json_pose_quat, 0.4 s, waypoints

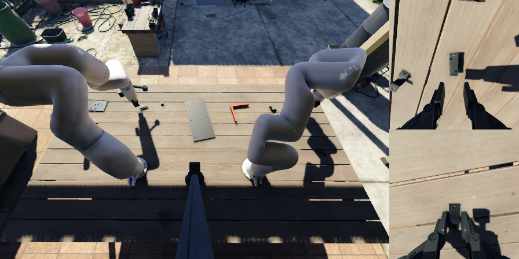R 459 -723 29, 0 0 -100, -16 -99 0, 25. L 472 388 80, 0 0 -100, -92 -38 0, 34. Camera -97 0 788, 46 0 -89, 0 -100 0
{"right": {"position": [0.459, -0.723, 0.029], "rotation": [0.001, -0.997, 0.083, 0.002], "gripper": 0.025}, "left": {"position": [0.472, 0.388, 0.080], "rotation": [0.000, -0.831, 0.556, -0.001], "gripper": 0.034}}

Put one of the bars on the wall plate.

{"right": {"position": [0.458, -0.723, 0.029], "rotation": [-0.001, -0.997, 0.075, 0.000], "gripper": 0.000}, "left": {"position": [0.471, 0.388, 0.080], "rotation": [0.000, -0.827, 0.562, 0.001]}}
